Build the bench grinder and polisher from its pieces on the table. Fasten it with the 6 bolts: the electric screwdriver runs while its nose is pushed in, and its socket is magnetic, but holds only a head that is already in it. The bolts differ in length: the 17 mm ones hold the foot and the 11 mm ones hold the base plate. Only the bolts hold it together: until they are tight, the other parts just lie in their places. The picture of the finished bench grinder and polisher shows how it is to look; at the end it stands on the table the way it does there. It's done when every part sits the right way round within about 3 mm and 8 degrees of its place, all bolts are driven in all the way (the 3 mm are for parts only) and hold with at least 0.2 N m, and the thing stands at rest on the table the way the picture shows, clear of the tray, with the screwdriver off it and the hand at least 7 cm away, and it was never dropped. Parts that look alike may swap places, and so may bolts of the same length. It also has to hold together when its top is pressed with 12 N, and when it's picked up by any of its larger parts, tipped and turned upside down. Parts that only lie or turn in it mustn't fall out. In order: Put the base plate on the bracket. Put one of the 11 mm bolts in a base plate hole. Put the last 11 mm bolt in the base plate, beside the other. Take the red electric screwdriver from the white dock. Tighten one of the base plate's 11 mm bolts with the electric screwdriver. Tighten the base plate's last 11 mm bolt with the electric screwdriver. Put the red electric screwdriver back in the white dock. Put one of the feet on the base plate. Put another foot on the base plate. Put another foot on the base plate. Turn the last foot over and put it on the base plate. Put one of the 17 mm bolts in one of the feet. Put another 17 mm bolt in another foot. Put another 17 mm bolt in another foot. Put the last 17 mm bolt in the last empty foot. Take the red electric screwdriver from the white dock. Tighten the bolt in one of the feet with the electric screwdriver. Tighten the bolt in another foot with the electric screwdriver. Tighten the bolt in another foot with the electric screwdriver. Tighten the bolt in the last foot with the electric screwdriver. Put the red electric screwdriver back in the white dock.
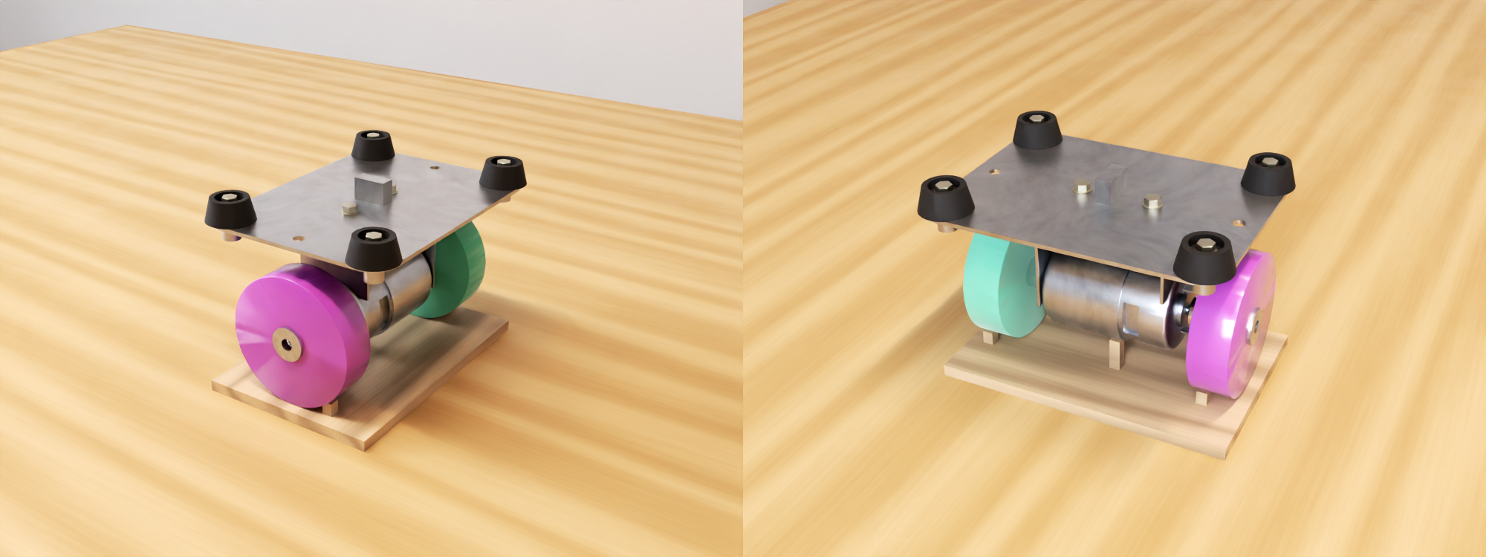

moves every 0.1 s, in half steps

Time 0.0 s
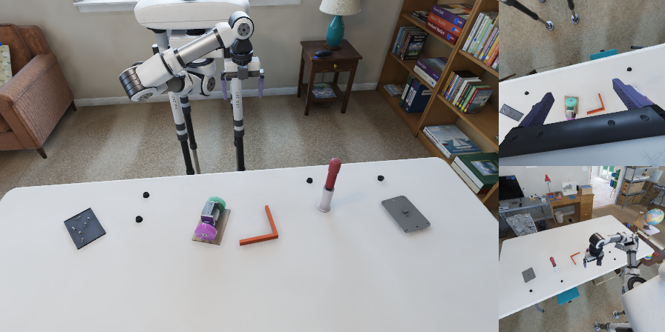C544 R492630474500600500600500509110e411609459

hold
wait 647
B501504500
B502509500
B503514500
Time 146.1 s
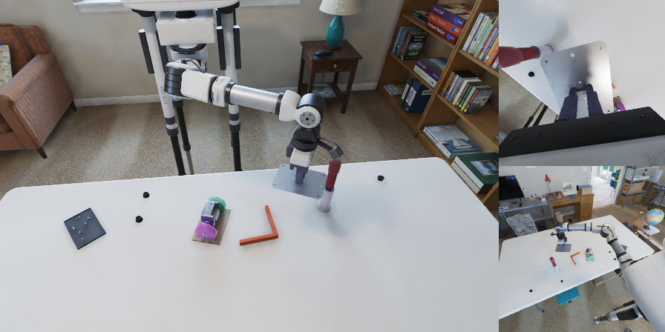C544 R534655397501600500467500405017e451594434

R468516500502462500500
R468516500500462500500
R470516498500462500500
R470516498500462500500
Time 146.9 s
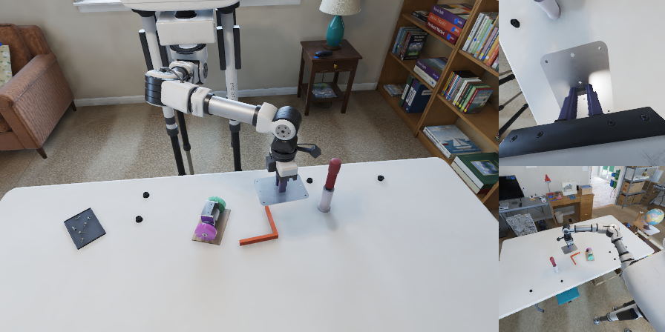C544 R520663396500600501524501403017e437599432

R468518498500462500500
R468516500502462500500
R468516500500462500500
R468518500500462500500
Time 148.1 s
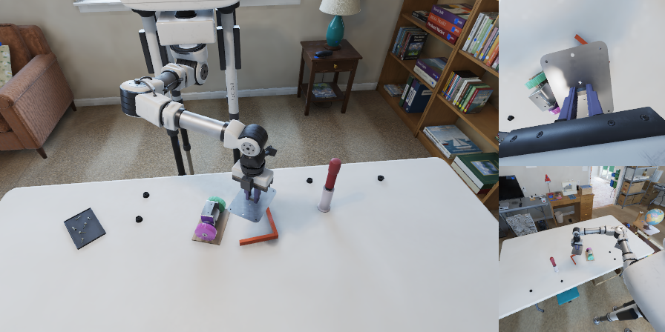C544 R500674395500600501588501453017e418607434

R472516498500468500500
R478512498500472500500
R484508499500480500500
R490504499500488500500
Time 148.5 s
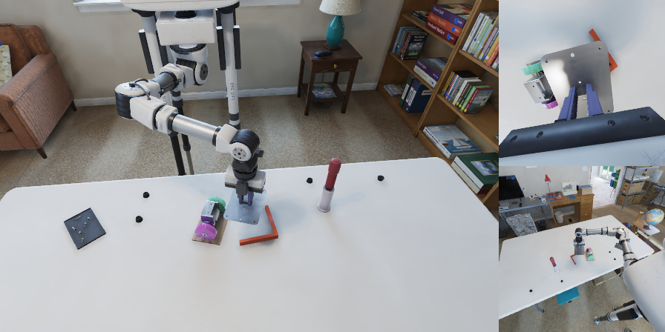C544 R494678395499600501597501476017e414610434

R494502500500494500500
R498498500
hold
hold
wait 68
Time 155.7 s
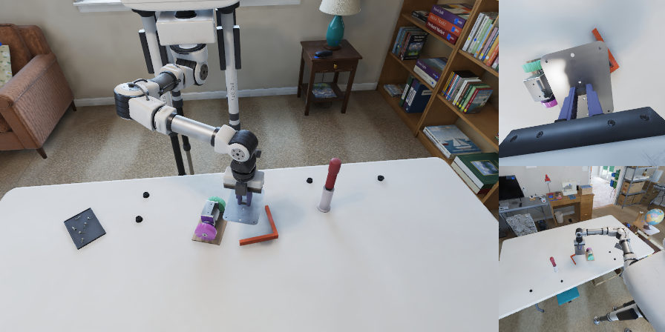C544 R494678395499600501598501479017e413610434

R496500502
R490500503
R476504504e479492509
R461508507
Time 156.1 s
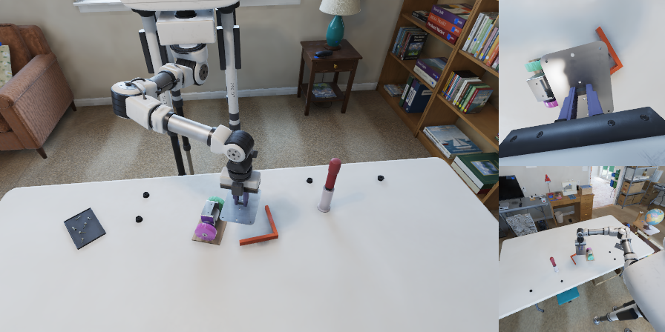C544 R490679396499600501598501479017e411609435

R441514514
R425520517
R419522516
R423524517500500500500
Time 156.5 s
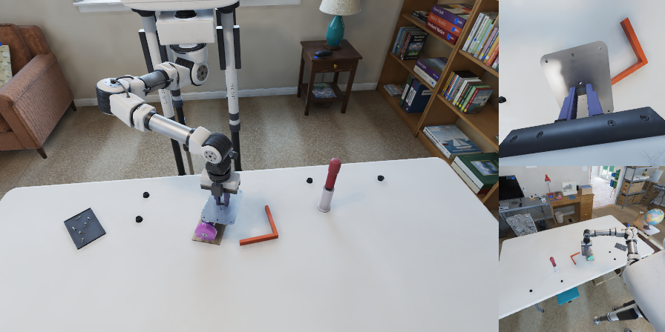C544 R474684399500600501598500479017e398610441

R435522516
R451520511
R470516506500500500500
R484512503
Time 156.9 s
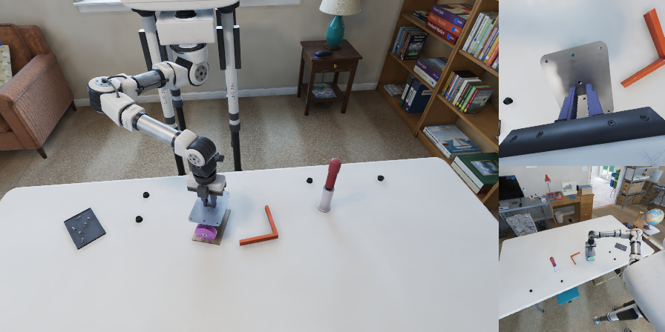C544 R465688401500600500598500479017e389612447

R494508502
R498504500
R500502500
hold
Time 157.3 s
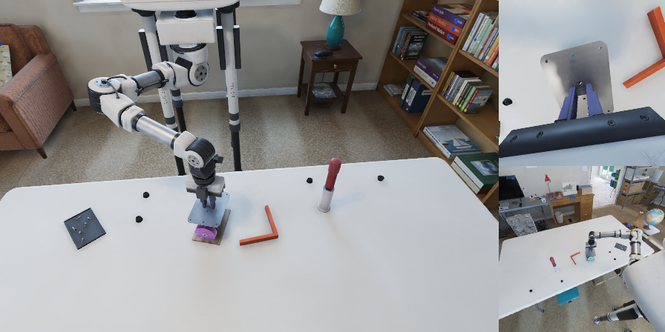C544 R464690401500600500598500479017e389612447

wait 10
R502500500
hold
hold
hold
R500500502
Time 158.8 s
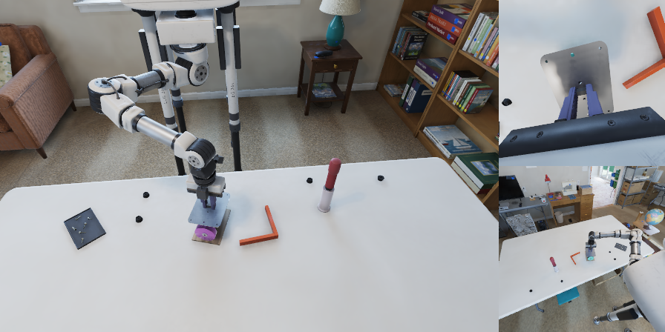C544 R464690401500600500598500479017e389612447

hold
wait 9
R500500500500500500514
R500500500500500500511
hold
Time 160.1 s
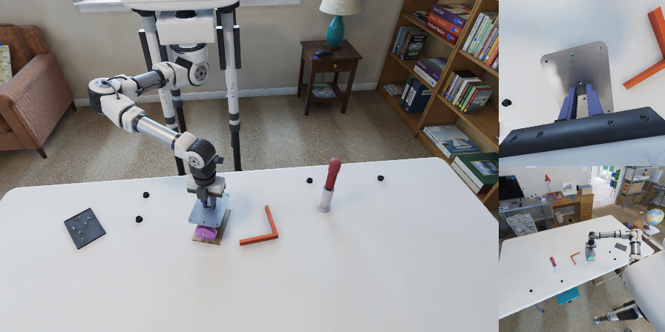C544 R464690401500600500598500479024e389613447

hold
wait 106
R500498500
R498492500
R498486500500504500500
